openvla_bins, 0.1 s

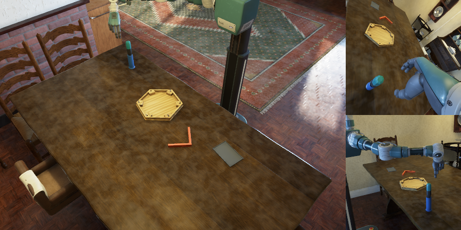R -366 -553 1856, 2 68 73, 6 73 -68, 62, tips 15 8 124, 24 85 125, 6 85 125, -10 40 66, -21 39 59. Base. Camera 2011, -2 -69 -72

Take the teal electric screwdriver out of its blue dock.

138 125 130 128 128 128 164 128 128 128 128 128 128 128 128 128 128 128 128 128 128 128 128 128 128
